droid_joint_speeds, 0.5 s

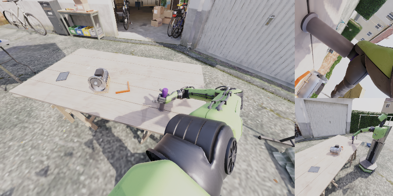R joints -35 69 69 75 -43, 371 -467 129, 98 21 -5, -21 97 -10, 73, tips 15 -13 123, 18 106 124, 5 46 85, -11 41 84. Torso joints 683. Base. Head -48 50. Camera 102 -58 674, 43 -48 -77, -74 -67 0

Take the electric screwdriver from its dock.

[0.00, 0.00, 0.01, -0.03, 0.00, 0.34, 0.000, 0.020, 0.004, -0.006, 0.000, 0.000, 0.000, -0.002, -0.009, 0.000, -0.001, -0.012, 0.000, 0.000, 0.000, 0.000, 0.00, 0.00]
